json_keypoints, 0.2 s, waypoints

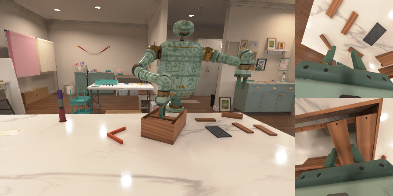R 543 -247 117, 0 -1 -100, 88 -47 0, 43. L 419 319 272, 0 -1 -100, 35 -94 0, 48. Base. Camera 1358 -428 417, -97 11 -23, 10 99 2
{"right": {"points": [543.1, -246.2, 237.0, 515.5, -232.1, 116.9, 570.7, -261.7, 117.1]}, "left": {"points": [419.5, 319.6, 392.3, 430.7, 287.2, 272.5, 407.3, 350.7, 272.2]}, "base": [0.0, 0.0, 0.000]}

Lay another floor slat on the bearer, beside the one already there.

{"right": {"points": [543.1, -245.9, 236.9, 515.8, -232.1, 116.8, 570.8, -261.4, 117.0]}, "left": {"points": [419.3, 319.3, 392.6, 430.5, 286.9, 272.7, 407.1, 350.4, 272.4]}, "base": [0.0, 0.2, 0.000]}
